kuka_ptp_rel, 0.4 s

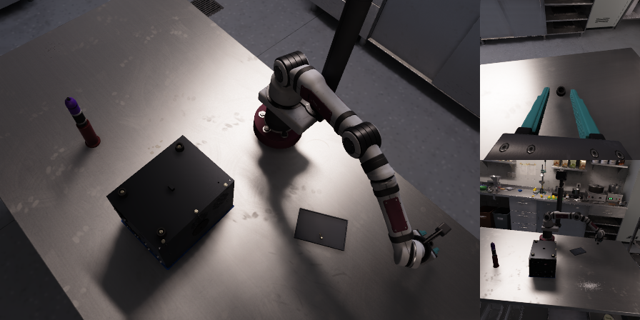R joints -74 73 50 27 81 43, -15 572 54, -68 18 -71, 27 96 -1, 42. Camera 618 413 1078, -35 -33 -88, -73 68 4

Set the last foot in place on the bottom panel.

PTP_REL {A1 -0.38, A2 -0.12, A3 0.64, A4 0.76, A5 -1.31, A6 0.24}
